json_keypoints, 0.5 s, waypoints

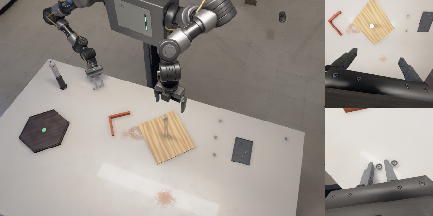R 321 -197 16, 42 57 -71, 80 -60 0, 28. L 488 405 427, 1 0 -100, 0 100 0, 110. Base. Camera 1082 731 1402, -48 -29 -83, -49 87 -3
{"right": {"points": [270.3, -265.8, 100.6, 301.5, -183.1, 16.0, 340.1, -211.9, 15.8]}, "left": {"points": [486.8, 405.4, 546.7, 487.6, 470.4, 426.7, 487.8, 340.4, 426.7]}, "base": [0.0, 0.0, 0.000]}

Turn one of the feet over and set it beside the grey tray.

{"right": {"points": [270.3, -265.8, 102.2, 304.7, -185.4, 17.6, 336.9, -209.4, 17.4]}, "left": {"points": [486.8, 405.8, 546.6, 487.6, 470.7, 426.6, 487.8, 340.7, 426.6]}}
